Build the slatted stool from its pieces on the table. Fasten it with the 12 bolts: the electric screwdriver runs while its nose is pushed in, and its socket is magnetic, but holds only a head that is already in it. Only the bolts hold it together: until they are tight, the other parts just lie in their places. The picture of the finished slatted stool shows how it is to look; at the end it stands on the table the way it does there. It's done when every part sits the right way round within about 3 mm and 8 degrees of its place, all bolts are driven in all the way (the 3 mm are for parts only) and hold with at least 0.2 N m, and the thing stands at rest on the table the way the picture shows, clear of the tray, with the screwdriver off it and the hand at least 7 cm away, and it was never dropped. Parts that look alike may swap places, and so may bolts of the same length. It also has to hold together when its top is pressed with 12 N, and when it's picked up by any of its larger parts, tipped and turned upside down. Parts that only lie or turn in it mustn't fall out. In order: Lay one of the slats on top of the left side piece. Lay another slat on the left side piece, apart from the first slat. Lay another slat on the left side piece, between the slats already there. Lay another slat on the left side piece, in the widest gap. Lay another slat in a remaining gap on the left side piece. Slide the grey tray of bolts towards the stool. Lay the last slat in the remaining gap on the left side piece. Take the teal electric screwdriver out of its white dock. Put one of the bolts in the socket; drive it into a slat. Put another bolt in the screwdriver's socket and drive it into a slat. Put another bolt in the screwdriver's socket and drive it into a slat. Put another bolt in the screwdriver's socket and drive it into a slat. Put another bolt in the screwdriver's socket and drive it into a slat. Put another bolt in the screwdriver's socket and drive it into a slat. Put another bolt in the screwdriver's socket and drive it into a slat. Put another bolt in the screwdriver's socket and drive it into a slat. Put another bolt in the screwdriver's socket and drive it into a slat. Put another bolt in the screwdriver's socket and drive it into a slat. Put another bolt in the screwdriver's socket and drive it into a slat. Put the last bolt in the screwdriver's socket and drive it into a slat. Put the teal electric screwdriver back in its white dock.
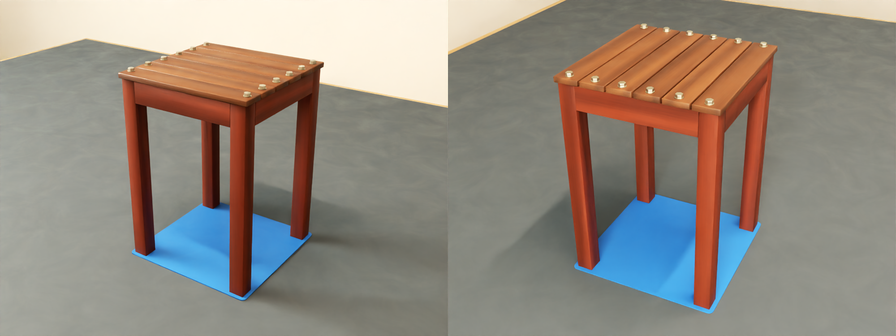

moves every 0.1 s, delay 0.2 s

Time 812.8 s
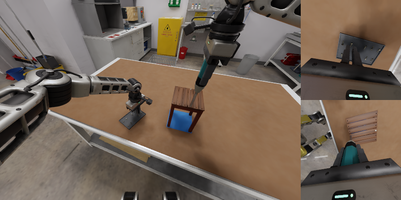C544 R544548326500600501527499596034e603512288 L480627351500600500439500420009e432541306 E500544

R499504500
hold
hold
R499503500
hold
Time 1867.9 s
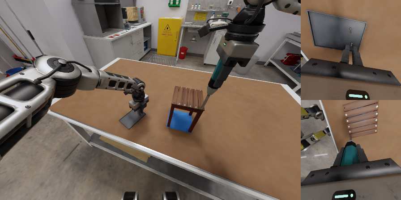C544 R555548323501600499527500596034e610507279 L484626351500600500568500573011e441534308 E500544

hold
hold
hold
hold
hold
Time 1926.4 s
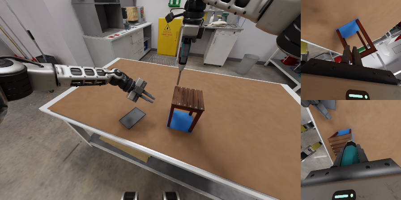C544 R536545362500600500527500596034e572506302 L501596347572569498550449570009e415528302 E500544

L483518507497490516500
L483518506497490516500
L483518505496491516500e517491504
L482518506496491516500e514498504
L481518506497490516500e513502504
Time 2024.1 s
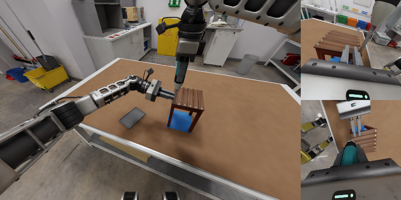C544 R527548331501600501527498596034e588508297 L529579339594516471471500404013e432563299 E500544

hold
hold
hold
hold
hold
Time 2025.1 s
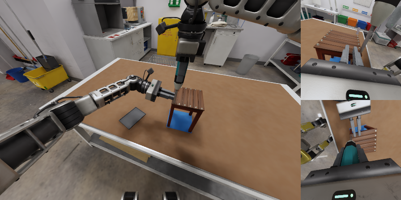C544 R527548331501600501527498596034e588508297 L529579339594516471471500404013e432563299 E500544

hold
R500504501
R500505501
hold
R500505500
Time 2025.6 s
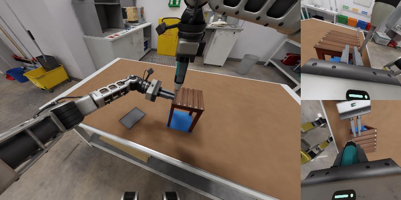C544 R527549331501600501527499596034e588509297 L529579339594517471471500404013e432563299 E500544

hold
R500505500
hold
hold
R500505500
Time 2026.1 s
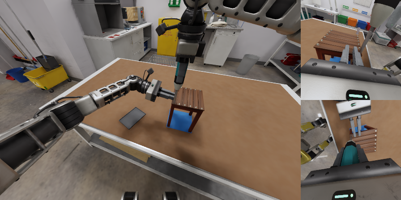C544 R527549331501600502527498596034e588509297 L529579339594517471471500404013e432563299 E500544

hold
hold
hold
hold
hold
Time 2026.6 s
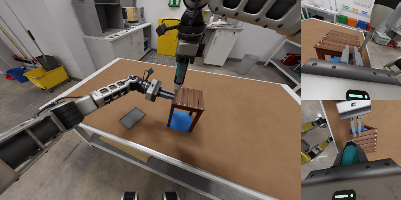C544 R527549331501600502527498596034e588509297 L529579339594517471471500404013e432563299 E500544

hold
hold
hold
hold
hold
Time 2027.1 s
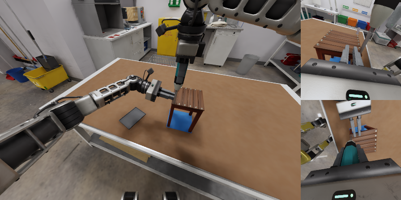C544 R527549331501600502526498596034e588509297 L529579339594517471471500404013e432563299 E500544

hold
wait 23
R499502500
R499501500
R499500500
R500499500
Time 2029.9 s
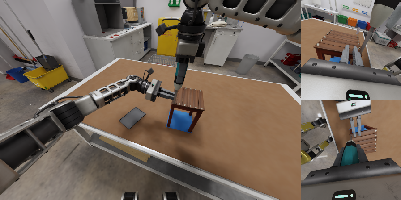C544 R526549331501600502527498596034e588509297 L529579339594517471471500404013e432563299 E500544

R500497500
R500495500
R500489500
R499482499e497487497
R499479499
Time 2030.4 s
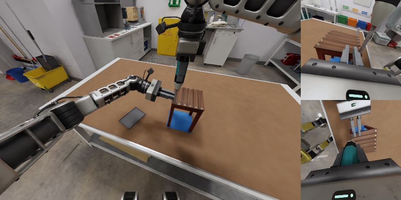C544 R526547331501600501527499596034e588508297 L529579339594516471471500404013e432563299 E500544

R500477499e496483495
R500482500
R500491500
hold
R500499500
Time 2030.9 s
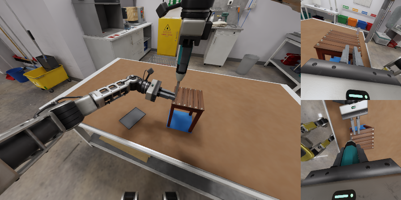C544 R526538331501600501527499596034e586501295 L529579339594516471471500404013e432563299 E500544

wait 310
R502499502
R505500505
R510501509
R514501513e504500498
R518501518
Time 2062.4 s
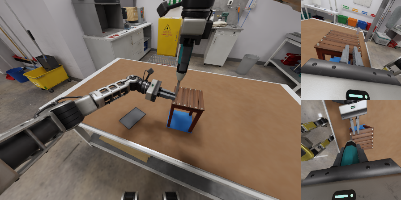C544 R528538332501600501527499596034e587502295 L529579339594516471471500404013e432563299 E500544

R520500520
R522501521
R522501521
R522502522499500500500
R523502522
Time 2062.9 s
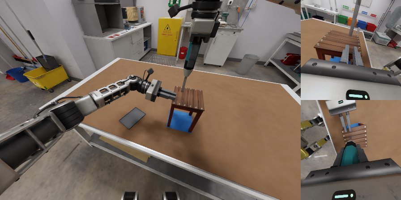C544 R538539342501600501527499596034e589504294 L529579339594516471471500404013e432563299 E500544

R522501522
R521501520
R519502517
R516503514
R510503510
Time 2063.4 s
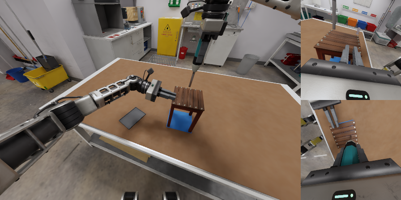C544 R550541353501600500527500596034e588506296 L529579339594516471471500404013e432563299 E500544

R505503506
R502503503
R500502501
R500501500
hold
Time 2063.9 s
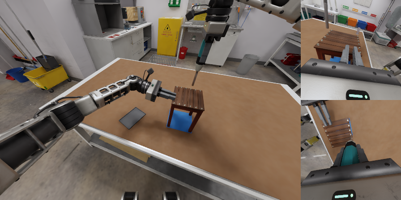C544 R554543357501600500527500596034e588507296 L529579339594516471471500404013e432563299 E500544

hold
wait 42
R500500500
R499501500
R499502500
R499503500
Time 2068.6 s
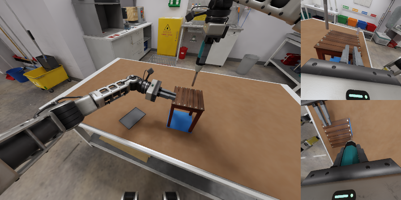C544 R554544357501600500527500596034e588507296 L529579339594516471471500404013e432563299 E500544

R499504500
R499504500
R499503501
R499502501
R499502500
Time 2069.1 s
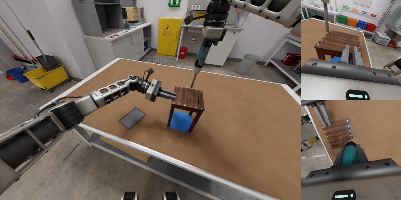C544 R553546357501600500527500596034e588508297 L529579339594516471471500404013e432563299 E500544

hold
hold
hold
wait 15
R501500501499500501500
R502501501
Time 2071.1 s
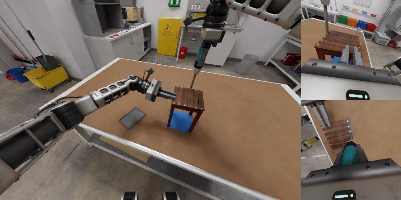C544 R553547357501600500527500596034e588509297 L529579339594516471471500404013e432563299 E500544

hold
R500500500
hold
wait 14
R500501500
R500503500
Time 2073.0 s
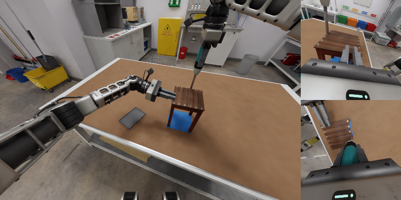C544 R553548357500600499527501596034e588509297 L529579339594516471471500404013e432563299 E500544

R500503500
hold
hold
hold
hold
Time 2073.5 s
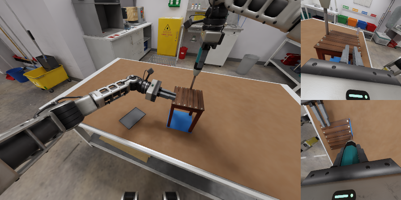C544 R553549357500600499527501596034e589510297 L529579339594516471471500404013e432563299 E500544

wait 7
R500500500
R500501500
hold
R500502500
R500503500
hold
R500504500
hold
R500505500
hold
hold
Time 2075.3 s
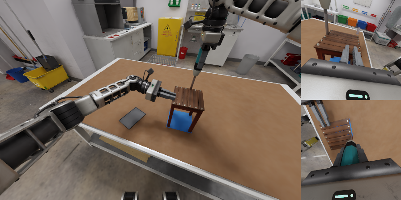C544 R553549357500600500526500597034e589510297 L529579339594517471471500404013e433563299 E500544

hold
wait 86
R500502500
R500501500
R499500500
R499499500
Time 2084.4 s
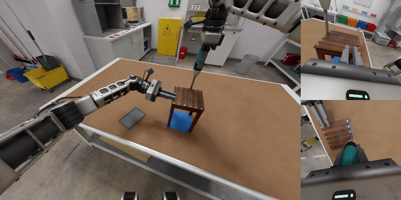C544 R553549357500600500527500596034e589510297 L529579339594517471471500404013e432563299 E500544

R500497500
R500494500
R500488499
R500480499
R500478500
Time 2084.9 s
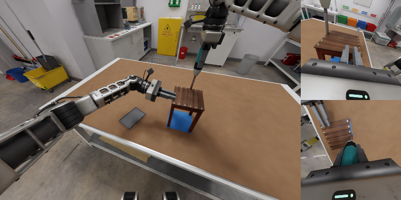C544 R553548357500600499527501596034e588509297 L529579339594516471471500404013e432563299 E500544

R500477500
R500484500
R500492500
hold
hold
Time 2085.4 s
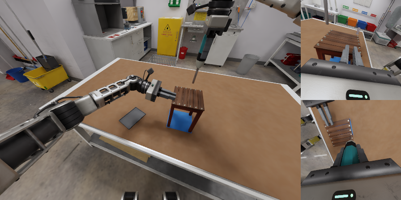C544 R553538357500600499527501596034e586505297 L529579339594516471471500404013e432563299 E500544

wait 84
L500501500
L500498499
L499495499
L499493500
R500496500 L499495501
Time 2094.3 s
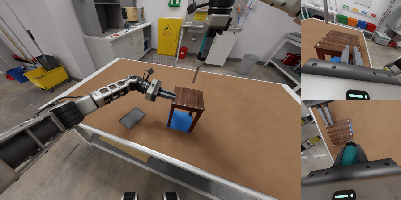C544 R553538357500600499527501596034e586505297 L529579339594517471471500404013e432563299 E500544

R500493500 L497497501
R499489500 L494497502
R499486500e493489498 L491496502
R499485500 L488496503500500501500
R500485500e494488498 L486496504501500502500
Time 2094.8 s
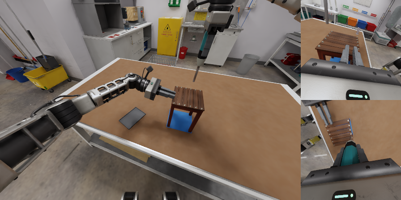C544 R553535357500600499527501596034e584503296 L527576340594517471471500404013e430562299 E500544

R500490500 L485498505502500505500
L483500505502500508500
R500499500 L481503505503500512500
L479505506505500515500
L478506507505501517500
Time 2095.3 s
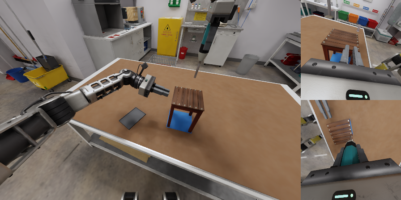C544 R553531357500600499527501596034e582500296 L519576342592527472471500404013e424556300 E500544

L478506507505501518500
L477507508506500518500
L476507507506500518500
L476506507505500518500
L476506507505500518500
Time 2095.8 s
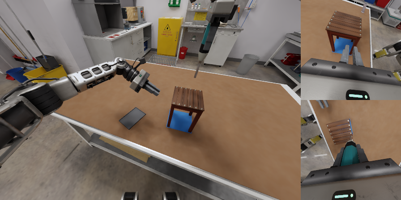C544 R553531357500600499527501596034e582500296 L507579346579557476471500404013e420545302 E500544

L476505507506500518500
L476505507506500518500
L476505507505500518500
L476505507505500518500
L476504507506500517500
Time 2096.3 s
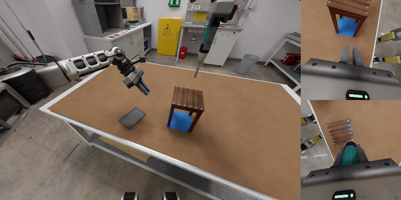C544 R553531357500600499527501596034e582500296 L494582350555582483471500404013e419535303 E500544

L475504506506500517500
L474504506505500518500
L475504507505500518500
L476503507505500517500
L477502506505500516500e506485501
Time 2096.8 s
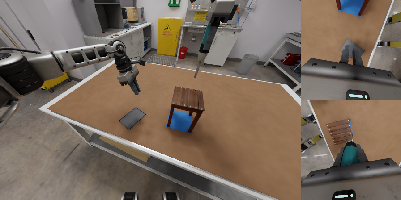C544 R553531357500600499527501596034e582500296 L481585353526596492471500404013e420528303 E500544

Re499499499 L481501505504500514500
L485501504503500511500
L491500503502500507500
hold
hold
